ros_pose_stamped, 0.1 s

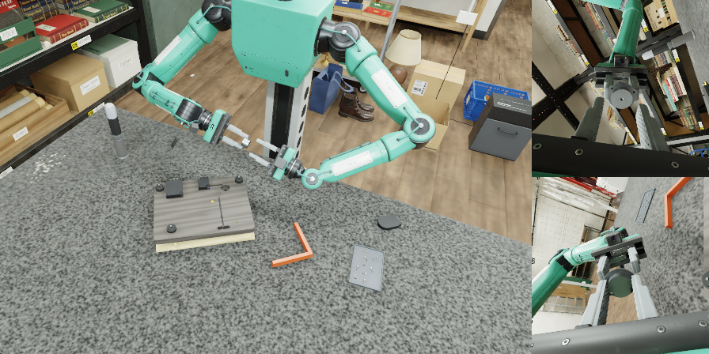R 477 55 969, -2 97 -26, 50 -22 -84, 29. L 478 108 958, 1 -97 25, 62 -19 -76, 42. Base. Camera 1358 484 1751, -67 -26 -69, -41 91 6
right_pose: {position: {x: 0.4766, y: 0.0548, z: 0.9687}, orientation: {x: -0.765, y: -0.211, z: -0.152, w: 0.590}}
right_gripper: {position: 0.0291}
left_pose: {position: {x: 0.4780, y: 0.1080, z: 0.9583}, orientation: {x: 0.194, y: 0.579, z: -0.747, w: 0.263}}
left_gripper: {position: 0.0419}
base: {forward: 0.0000, left: 0.0000, turn_left: 0.000}

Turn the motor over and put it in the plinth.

right_pose: {position: {x: 0.4781, y: 0.0551, z: 0.9672}, orientation: {x: -0.774, y: -0.209, z: -0.147, w: 0.579}}
right_gripper: {position: 0.0193}
left_pose: {position: {x: 0.4796, y: 0.1578, z: 0.9522}, orientation: {x: 0.195, y: 0.579, z: -0.747, w: 0.263}}
base: {forward: 0.0000, left: -0.0002, turn_left: 0.000}
